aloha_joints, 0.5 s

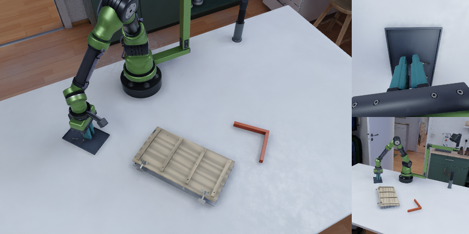R joints 21 26 -41 128 16 39 43, 165 -277 28, -3 -4 -100, 72 -70 0, 11. Camera 854 -260 967, -53 26 -81, 45 90 0
[0.363, 0.457, -0.721, 2.236, 0.282, 0.681, 0.748, 0.12]

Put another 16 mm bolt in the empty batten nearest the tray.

[0.394, 0.488, -0.686, 2.238, 0.331, 0.644, 0.728, 0.12]
